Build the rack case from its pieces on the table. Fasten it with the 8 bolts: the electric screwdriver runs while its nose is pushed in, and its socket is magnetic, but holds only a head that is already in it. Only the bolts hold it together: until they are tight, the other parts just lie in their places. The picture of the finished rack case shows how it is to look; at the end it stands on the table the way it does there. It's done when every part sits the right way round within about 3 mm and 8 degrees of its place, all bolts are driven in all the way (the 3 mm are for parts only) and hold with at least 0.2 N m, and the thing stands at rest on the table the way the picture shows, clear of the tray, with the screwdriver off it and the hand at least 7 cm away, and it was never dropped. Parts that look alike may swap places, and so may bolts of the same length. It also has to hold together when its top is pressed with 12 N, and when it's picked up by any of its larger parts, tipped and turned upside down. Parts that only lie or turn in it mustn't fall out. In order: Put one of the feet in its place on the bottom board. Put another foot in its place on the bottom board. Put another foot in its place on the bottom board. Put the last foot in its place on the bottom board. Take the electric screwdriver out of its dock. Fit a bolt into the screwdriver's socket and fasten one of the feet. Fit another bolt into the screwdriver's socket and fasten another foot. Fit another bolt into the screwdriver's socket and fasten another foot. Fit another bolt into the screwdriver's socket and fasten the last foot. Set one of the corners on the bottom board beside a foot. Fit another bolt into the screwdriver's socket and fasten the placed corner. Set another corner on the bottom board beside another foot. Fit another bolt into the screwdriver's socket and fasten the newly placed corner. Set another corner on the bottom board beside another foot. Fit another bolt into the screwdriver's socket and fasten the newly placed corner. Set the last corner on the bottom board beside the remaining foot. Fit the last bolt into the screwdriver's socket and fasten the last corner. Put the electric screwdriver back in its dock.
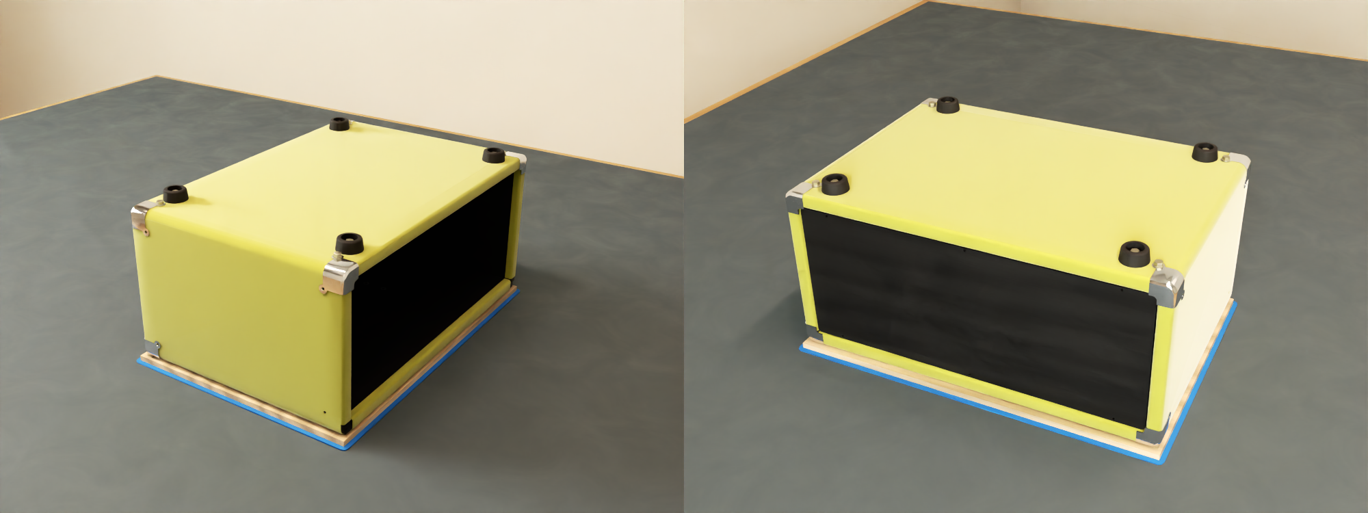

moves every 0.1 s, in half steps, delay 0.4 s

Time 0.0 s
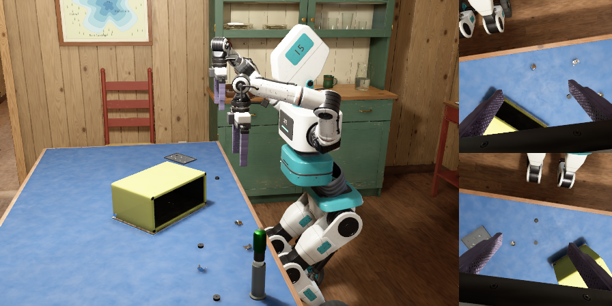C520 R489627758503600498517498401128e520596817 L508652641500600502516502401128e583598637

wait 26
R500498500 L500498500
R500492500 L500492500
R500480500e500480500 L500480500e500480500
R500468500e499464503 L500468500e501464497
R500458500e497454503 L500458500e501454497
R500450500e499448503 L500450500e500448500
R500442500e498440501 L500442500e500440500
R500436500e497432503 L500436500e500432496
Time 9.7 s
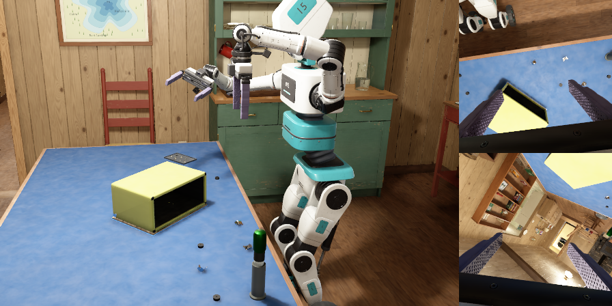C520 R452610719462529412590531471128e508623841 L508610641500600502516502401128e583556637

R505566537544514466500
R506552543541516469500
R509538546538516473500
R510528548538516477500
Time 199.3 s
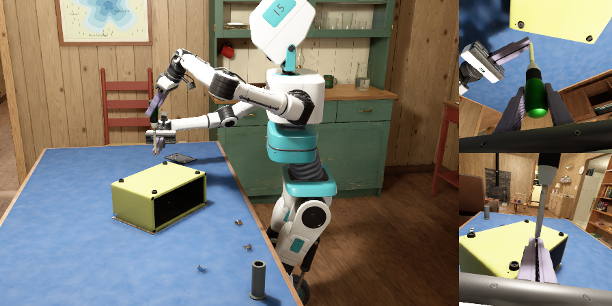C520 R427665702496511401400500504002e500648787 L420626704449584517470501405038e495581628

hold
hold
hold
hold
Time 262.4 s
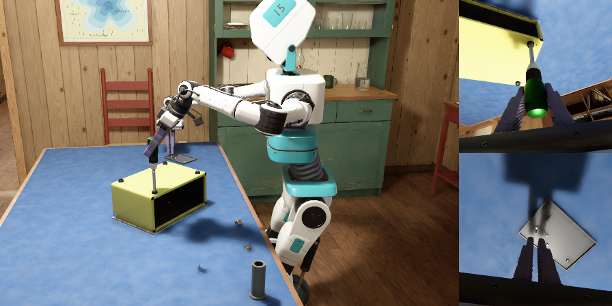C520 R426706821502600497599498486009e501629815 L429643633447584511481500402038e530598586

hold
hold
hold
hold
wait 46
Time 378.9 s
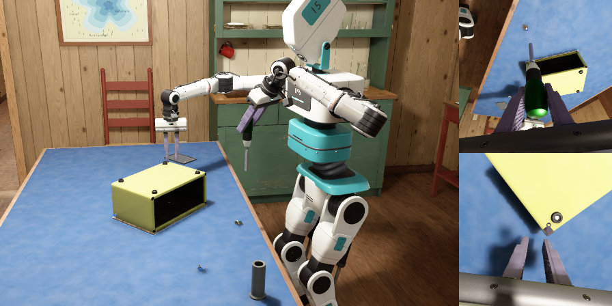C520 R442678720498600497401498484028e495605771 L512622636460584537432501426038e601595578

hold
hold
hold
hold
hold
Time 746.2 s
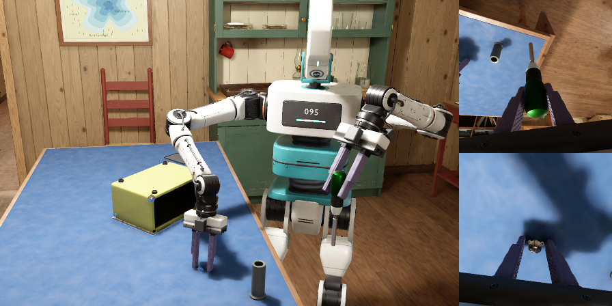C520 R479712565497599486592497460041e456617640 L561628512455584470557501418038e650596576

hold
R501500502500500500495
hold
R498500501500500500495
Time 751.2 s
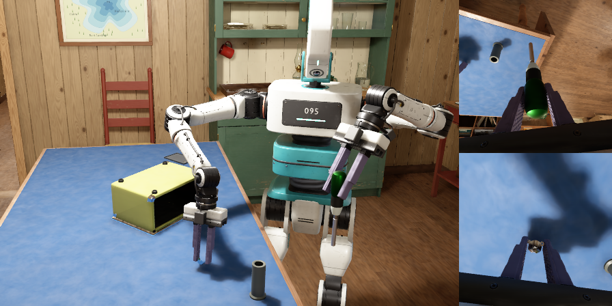C520 R478702565497599485592497460030e455612642 L561628512455584470557501418038e650596576

R498400501
R500406500
R503420501
R502438499e504470500
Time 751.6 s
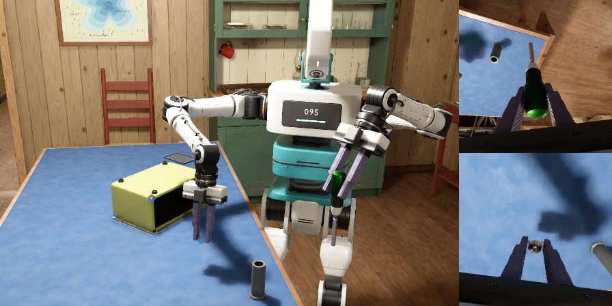C520 R478682565497599485592497460030e453603644 L561628512455584470557501418038e649597577

R500458500
R498476501
hold
hold
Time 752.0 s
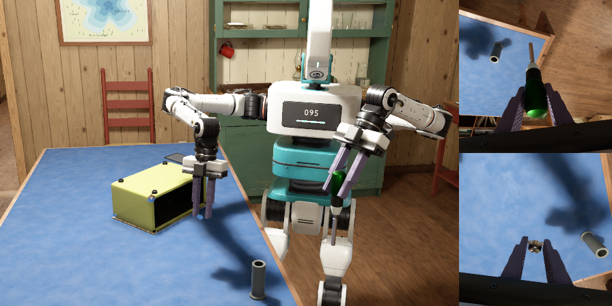C520 R479664565497599485592497460030e454596646 L561628512455584470557501418038e649597577

hold
hold
hold
L498498501 B500500497
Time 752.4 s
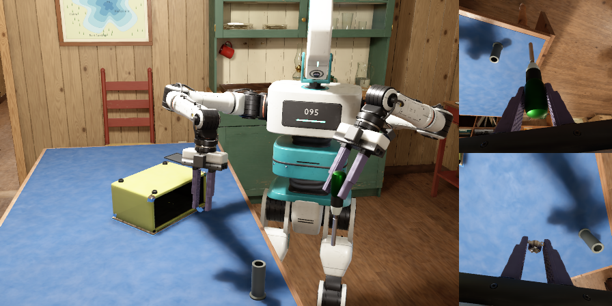C520 R478660565497599486592497460030e454595646 L561628512455584470557501418038e650597576

R494500507500502500500 L490498502500502500500 B500500489
R480500520500506500500 L472498506500504500500 B500500477
R468500531500508500500 L451498508500508500500 B500500464
R462500538500510500500 L440498513499510498500 B500500453
R463500540500510500500 L444498516499510498500 B500500444
R471498539500508500500 L451496517498508501500 B500500437
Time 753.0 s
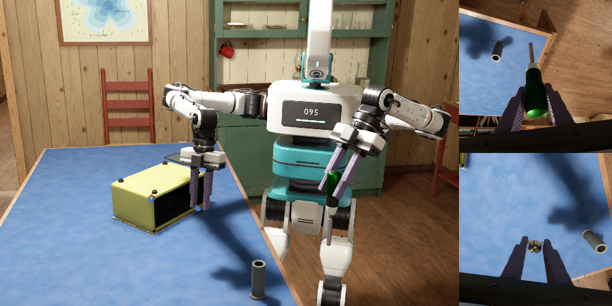C520 R473660571496599486589497455030e452595652 L553628513454584472553501415038e644596574

R478498536500508500500 L457496516499506503500 B500500431
R485498531500506500500 L465498515498506501500 B500500426
R489500524502504499500 L475498513500506500500 B500500424
R494500516502504499500 L485496511 B500500425
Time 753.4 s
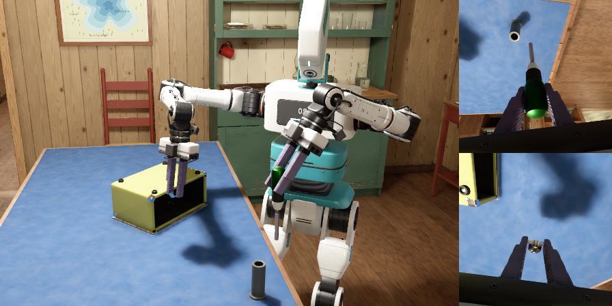C520 R450661600493599487576497435030e447597684 L514628525449584484531501405038e615596567

B500500427
R503498497 L506498498 B500500431
R503500488501498502500 L513498490498498501500 B500500437
R503500477501494502500 L520498480500496500500e524496485 B500500446
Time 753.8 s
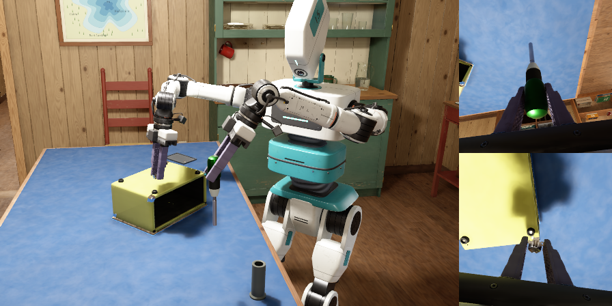C520 R433661638490599490556497417030e451598719 L475628549447584498504501400038e583596565

R505500467500494500500 L527498473501494502500 B500500456
R506500458500492500500 L531498467501492502500 B500500466
R506500454500490500500 L535500461500490500500 B500500477
R505498450500490500500 L537498455500490500500 B500500490
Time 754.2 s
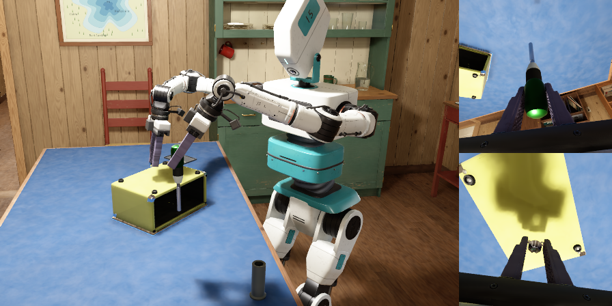C520 R428661665488599492540498409030e461597742 L453628570447584507486500401038e563595565

R506498447500492500500 L539498455502492499500
R505498452501492502500 L535498461502492499500
R504500470 L523498477
R502500490498498501500 L508496494
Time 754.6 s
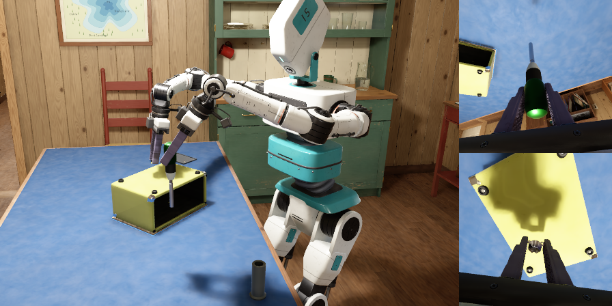C520 R428661667488599492540497408030e463596742 L452628571446584507486500401038e561596560

R500500500 L503496501
hold
R501500497e501492497 L501498497
L501498497
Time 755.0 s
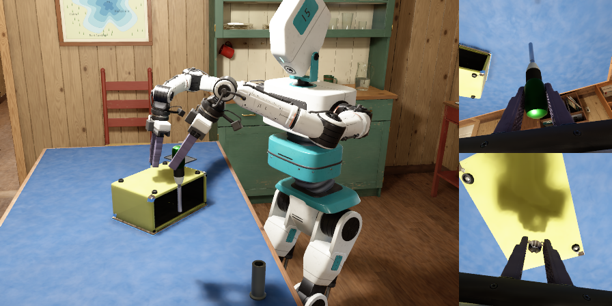C520 R429660659488599492543498410030e462596736 L457628565446584506490501401038e566597557

hold
hold
R500500500
hold
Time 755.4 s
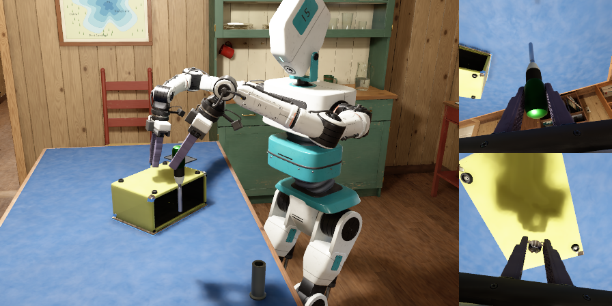C520 R429660659488599491543497410030e462595736 L457628565446584506490501401038e566597557

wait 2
R500502504495506498500
R499504507488512492500
R496504511478520485500
R493504514472530480500
R493506518467538473500
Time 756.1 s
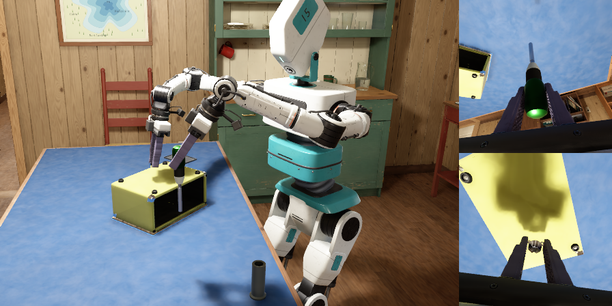C520 R429661659488599490542496409030e462595737 L457628565446584506490501401038e566597557

R492504521462540468500
R492504523462542462500
R492502521463542459500
R491500519466540456500
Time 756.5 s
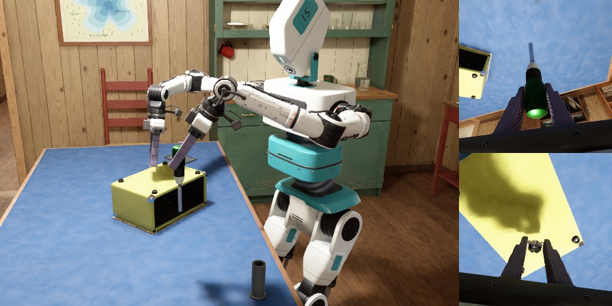C520 R428662663499596472519473406030e464600747 L457628565446584506490501401038e566597557

R493500518469536453500
R493500518470534450500e511518519
R493500518471532447500
R495500518474528444500
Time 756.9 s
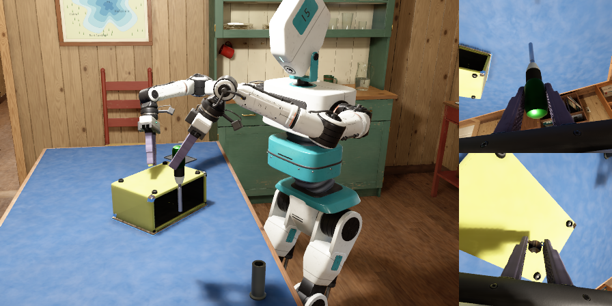C520 R426663668513582445477448417030e469607759 L457628565446584506490501401038e566597557

R496502517477526442500
R496500515478522440500
R497504514480518439500e490554472
R497510512481514441500e490568463
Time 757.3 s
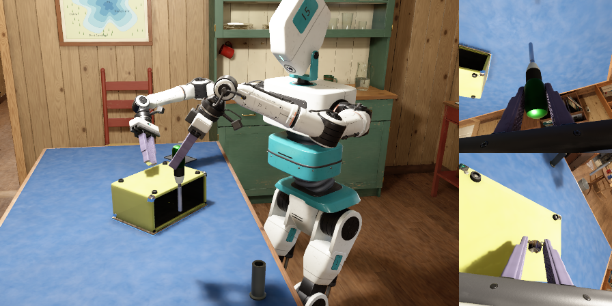C520 R425664672527560424438450439030e470612761 L457628565446584506490501401038e567597557

R498518510482510444500e492570451
R499522507486506454500
R500530504491504465500e493552444
R500530500496502480500
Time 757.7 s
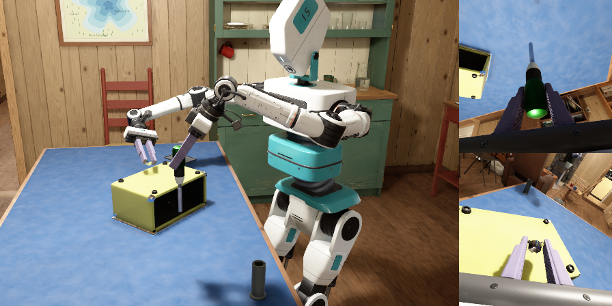C520 R424666676536532413413478456030e468623756 L457628565446584506490501401038e567597557

R502528499499500492500
R502518499
R502512499
Re503508492
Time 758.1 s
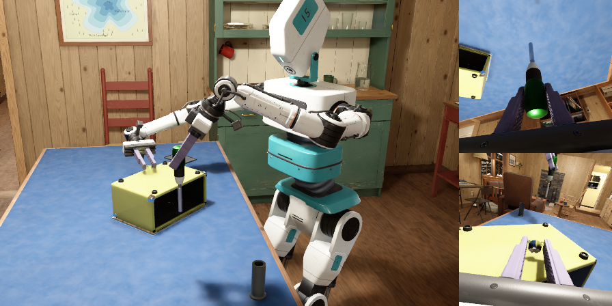C520 R424672677539515409408499460030e467634744 L457628565446584506490501401038e566598557

R498502501500500500516
hold
hold
hold
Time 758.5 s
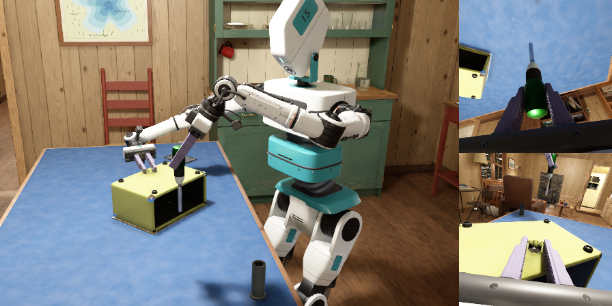C520 R425675676540514409408500460030e467637741 L457628565446584506490501401038e566597557

hold
hold
hold
hold
